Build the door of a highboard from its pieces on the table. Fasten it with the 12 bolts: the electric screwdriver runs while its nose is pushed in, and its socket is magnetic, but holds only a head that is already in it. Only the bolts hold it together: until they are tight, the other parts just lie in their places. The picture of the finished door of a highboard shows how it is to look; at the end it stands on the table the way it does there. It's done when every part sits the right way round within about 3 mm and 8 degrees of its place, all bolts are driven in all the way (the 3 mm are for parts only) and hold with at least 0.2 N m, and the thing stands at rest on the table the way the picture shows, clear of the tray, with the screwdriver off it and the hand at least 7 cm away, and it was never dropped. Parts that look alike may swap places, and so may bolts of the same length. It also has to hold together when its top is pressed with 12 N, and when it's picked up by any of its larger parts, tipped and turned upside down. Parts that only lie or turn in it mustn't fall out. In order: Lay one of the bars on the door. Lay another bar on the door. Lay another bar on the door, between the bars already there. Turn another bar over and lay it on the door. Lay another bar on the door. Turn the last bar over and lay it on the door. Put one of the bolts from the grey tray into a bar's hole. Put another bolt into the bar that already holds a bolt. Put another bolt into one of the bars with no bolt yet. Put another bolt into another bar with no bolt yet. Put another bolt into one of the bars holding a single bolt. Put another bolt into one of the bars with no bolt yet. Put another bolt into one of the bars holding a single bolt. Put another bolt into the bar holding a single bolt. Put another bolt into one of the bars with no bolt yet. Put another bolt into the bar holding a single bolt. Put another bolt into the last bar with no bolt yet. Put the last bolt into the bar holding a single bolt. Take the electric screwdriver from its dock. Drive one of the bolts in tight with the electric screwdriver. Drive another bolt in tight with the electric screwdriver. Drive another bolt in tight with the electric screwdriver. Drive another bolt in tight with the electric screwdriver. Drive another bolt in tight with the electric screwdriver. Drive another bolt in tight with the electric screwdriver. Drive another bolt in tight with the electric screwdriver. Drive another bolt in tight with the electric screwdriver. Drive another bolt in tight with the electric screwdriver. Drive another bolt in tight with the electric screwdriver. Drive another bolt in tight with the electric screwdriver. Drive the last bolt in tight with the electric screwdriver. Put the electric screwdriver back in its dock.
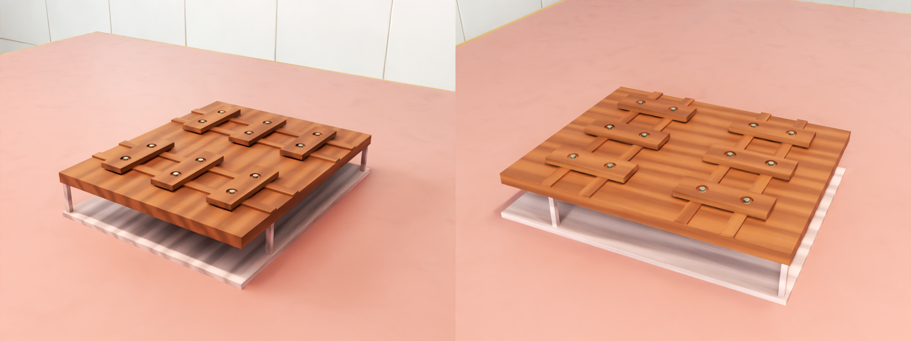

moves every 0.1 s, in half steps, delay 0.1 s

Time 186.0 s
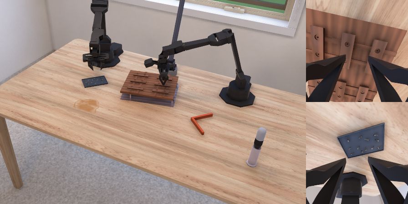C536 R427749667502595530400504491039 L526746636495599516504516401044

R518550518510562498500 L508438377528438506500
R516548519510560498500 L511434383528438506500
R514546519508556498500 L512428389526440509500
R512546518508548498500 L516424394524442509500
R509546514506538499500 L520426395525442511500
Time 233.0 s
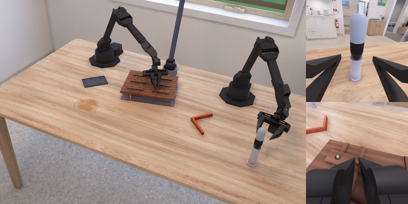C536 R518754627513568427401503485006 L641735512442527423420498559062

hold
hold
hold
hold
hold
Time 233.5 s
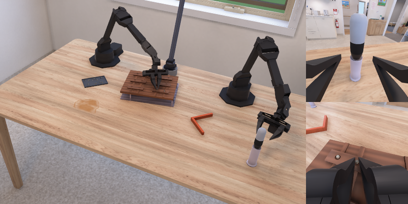C536 R518754627513568427401503485006 L641735512442527423420498559062

hold
hold
hold
hold
hold
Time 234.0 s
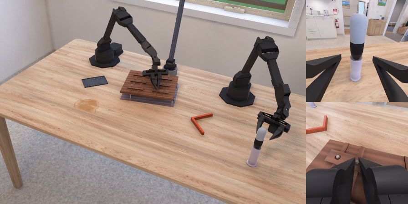C536 R518754627513568427401503485006 L641735512442527423420498559062

hold
hold
hold
hold
hold
hold
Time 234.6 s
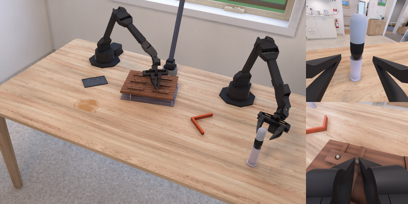C536 R518754627513568427401503485006 L641735512442527423420498559062

hold
hold
hold
hold
hold
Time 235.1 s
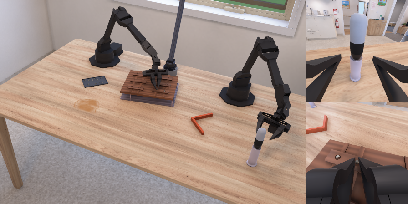C536 R518754627513568427401503485006 L641735512442527423420498559062

hold
hold
hold
hold
hold
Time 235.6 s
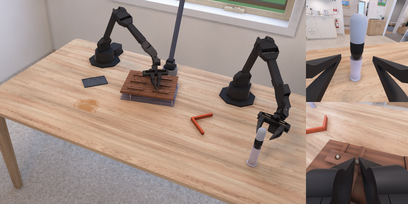C536 R518754627513568427401503485006 L641735512442527423420498559062

hold
hold
hold
hold
hold
hold
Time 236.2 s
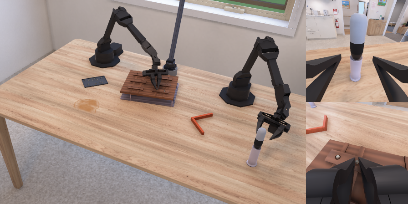C536 R518754627513568427401503485006 L641735512442527423420498559062

R502494498500500498514
R502494498500500498505
hold
hold
R504490501498500498500
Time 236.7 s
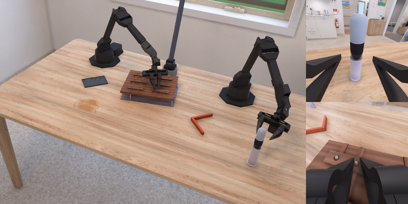C536 R517754627513568427401503485011 L641735512442527423420498559062

R508470498495500497500
R509446494492500493500
R507436492
R498430490493498495500
R477426489495496503500
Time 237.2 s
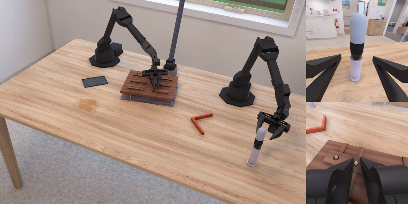C536 R517753627512568428401502485011 L641735512442527423420498559062

R450430488497496515500
R418434481500494527500
R393440478504494536500
R371448479507490543500
R353452485512488546505
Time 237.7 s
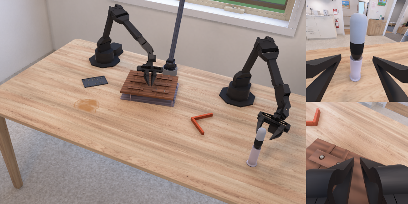C536 R505747625504571430404484478011 L641735512442527423420498559062

R345458493517484550500
R347462501519484549500
R353466510522482546497
R359470521524480544500
R360478527530478543500
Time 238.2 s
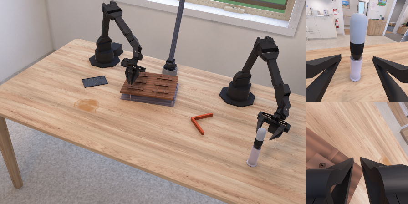C536 R476745625484579441420455461013 L641736512442527423420498559062

R359486531533476540500
R363498536537476537500
R366508542538474535500
R376514550539474530500
R383518556541472526500
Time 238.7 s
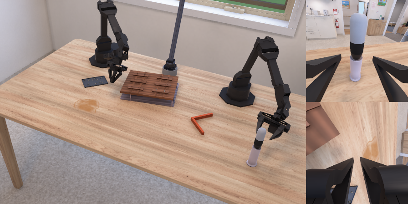C536 R452748632471586458443449436013 L641736512442527423420498560062

R389520563541470520500
R392524569545468517500
R395526572546468512500
R399526573547468508500
R411524571544468505500
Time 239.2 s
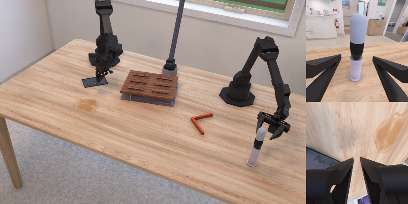C536 R430756644463591480469467411013 L641736512442527423420498560062

R420522567539472502500
R437528557531478499500
R451536546524484497500
R468534530514490497500
R479530517
